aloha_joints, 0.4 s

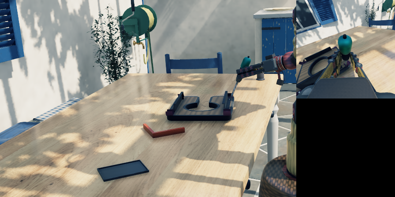R joints 84 0 69 56 88 61 -110, 346 -662 139, 91 -28 -31, -35 -92 -20, 30. Torso joints 2. Base. Camera 21 1320 591, 36 -89 -26, -93 -36 -8
[1.464, 0.006, 1.212, 0.976, 1.532, 1.070, -1.913, 0.23, 0.002, 0.000, 0.000, 0.000]

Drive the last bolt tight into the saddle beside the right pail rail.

[1.462, 0.009, 1.206, 0.973, 1.523, 1.068, -1.909, 0.00, 0.003, 0.000, 0.000, 0.000]
